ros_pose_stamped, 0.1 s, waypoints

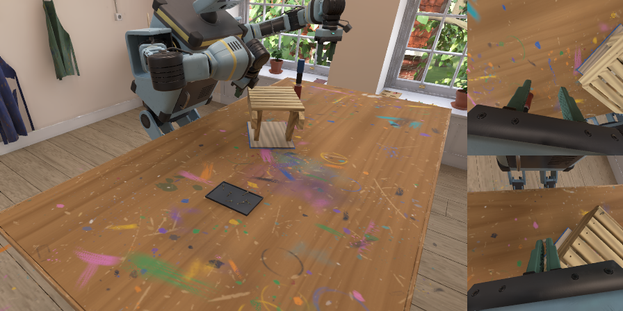R 349 -91 196, -50 29 -82, 2 95 32, 6. L 520 320 282, 0 -1 -100, -49 -87 0, 52. Base. Camera 974 -1011 563, -50 71 -50, 81 58 2
right_pose: {position: {x: 0.3487, y: -0.0913, z: 0.1960}, orientation: {x: 0.032, y: -0.952, z: -0.161, w: 0.258}}
right_gripper: {position: 0.0062}
left_pose: {position: {x: 0.5202, y: 0.3200, z: 0.2824}, orientation: {x: 0.967, y: -0.255, z: 0.002, w: 0.003}}
left_gripper: {position: 0.0520}
base: {forward: 0.0000, left: 0.0000, turn_left: 0.000}

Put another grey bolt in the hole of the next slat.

right_pose: {position: {x: 0.3390, y: -0.0219, z: 0.2089}, orientation: {x: -0.064, y: -0.945, z: -0.096, w: 0.305}}
right_gripper: {position: 0.0002}
left_pose: {position: {x: 0.5204, y: 0.3196, z: 0.2826}, orientation: {x: 0.967, y: -0.255, z: 0.003, w: 0.003}}
base: {forward: 0.0000, left: 0.0003, turn_left: 0.000}
